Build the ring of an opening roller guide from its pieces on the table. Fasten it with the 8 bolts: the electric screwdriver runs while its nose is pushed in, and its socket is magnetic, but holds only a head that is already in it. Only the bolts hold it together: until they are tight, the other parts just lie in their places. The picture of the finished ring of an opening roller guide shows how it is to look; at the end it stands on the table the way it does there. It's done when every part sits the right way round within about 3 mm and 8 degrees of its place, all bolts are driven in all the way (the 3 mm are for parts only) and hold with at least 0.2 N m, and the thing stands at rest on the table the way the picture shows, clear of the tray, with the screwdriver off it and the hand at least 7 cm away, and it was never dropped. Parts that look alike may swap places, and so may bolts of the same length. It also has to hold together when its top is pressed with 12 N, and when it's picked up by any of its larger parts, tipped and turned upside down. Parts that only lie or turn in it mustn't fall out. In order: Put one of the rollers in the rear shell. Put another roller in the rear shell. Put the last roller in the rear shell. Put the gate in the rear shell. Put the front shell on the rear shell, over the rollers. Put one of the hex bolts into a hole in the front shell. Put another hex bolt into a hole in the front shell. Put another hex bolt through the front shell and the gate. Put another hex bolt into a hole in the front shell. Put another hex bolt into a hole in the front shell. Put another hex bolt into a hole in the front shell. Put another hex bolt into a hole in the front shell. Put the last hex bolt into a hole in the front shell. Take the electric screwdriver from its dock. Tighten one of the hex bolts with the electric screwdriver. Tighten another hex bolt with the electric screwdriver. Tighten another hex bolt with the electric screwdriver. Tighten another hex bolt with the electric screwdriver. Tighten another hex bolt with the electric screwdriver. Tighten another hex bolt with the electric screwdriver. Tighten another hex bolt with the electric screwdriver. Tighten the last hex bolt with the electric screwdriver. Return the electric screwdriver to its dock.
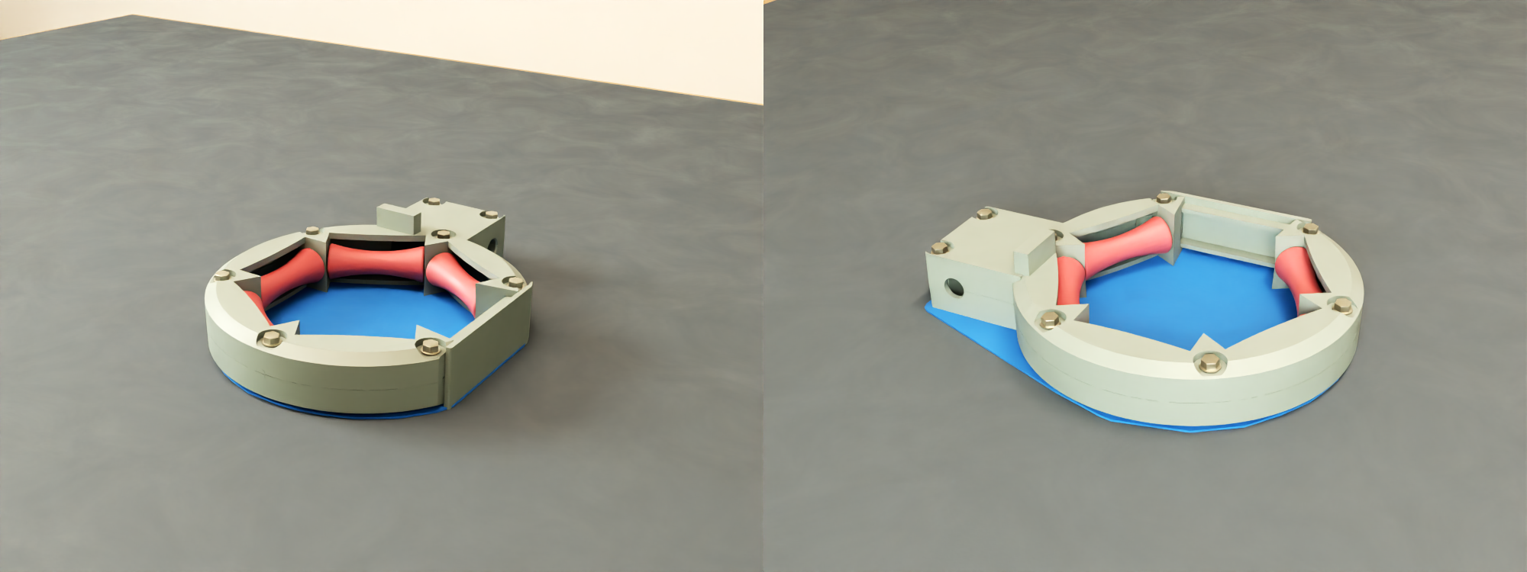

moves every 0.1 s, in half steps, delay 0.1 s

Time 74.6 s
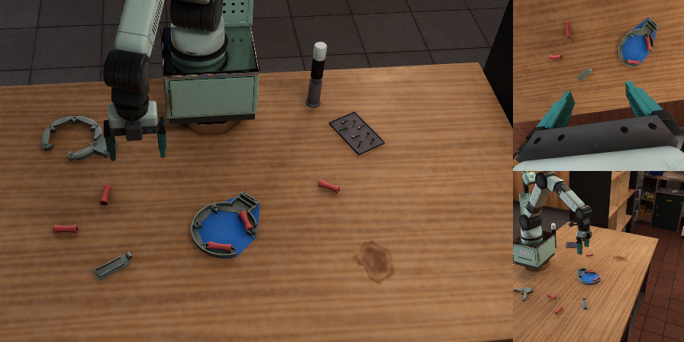C549 R449773499500600500599500513094e464683573

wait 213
R500500500500500500460
R496508501496500501460
R491518505492500501460
R480532510484500501460
R471548515475500502460
R466562517469500501467
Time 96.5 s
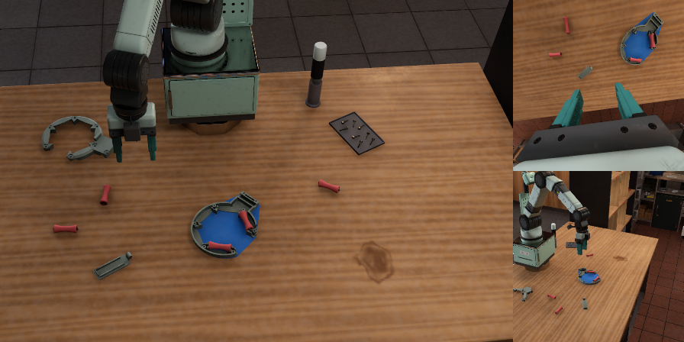C549 R447777500499600494599502513053e463682576

R464568518467500502500
R462572520466498500500
R459574523465498501500
R461566523467500502500
R464558520471500503500
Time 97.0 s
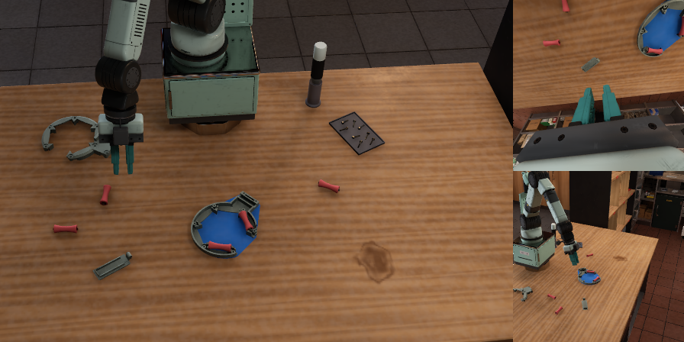C549 R437796506499593464599506512020e453681580

R466558519471500503500
R465562522469500501500
R461566523465500501500
R461566523465500501500e353606540
R464566524465500501500
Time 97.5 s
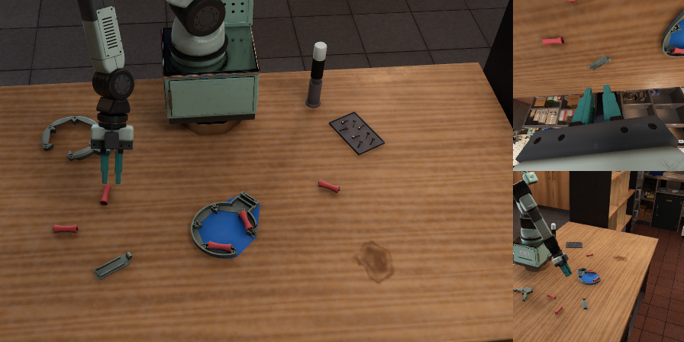C549 R427812512497579439599512510020e418696588

R465566524465500501500
R465568522465500503500
R470566518470500503500
R475564512473500502500
R483556505484500501500e466602538
